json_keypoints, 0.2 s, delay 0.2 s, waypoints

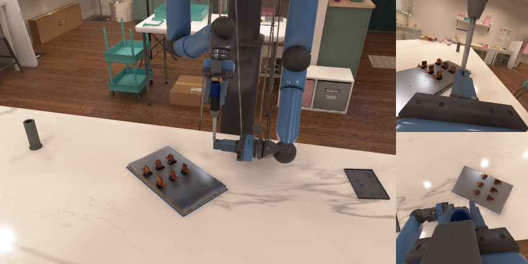R 392 -18 261, 51 0 -86, 0 -100 0, 35. L 381 -8 91, 1 -100 -2, -100 -1 0, 3. Camera 1369 166 747, -83 -20 -52, -24 97 0
{"right": {"points": [330.9, -18.6, 364.4, 392.1, 9.0, 261.2, 392.1, -46.0, 261.1]}, "left": {"points": [380.3, 111.9, 93.5, 369.6, -8.1, 91.4, 392.3, -8.0, 91.5]}}

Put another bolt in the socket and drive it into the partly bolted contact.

{"right": {"points": [331.2, -20.2, 361.1, 392.1, -8.5, 257.8, 392.1, -28.9, 257.6]}, "left": {"points": [381.0, 112.1, 94.8, 369.0, -8.0, 93.9, 394.4, -7.8, 93.9]}}
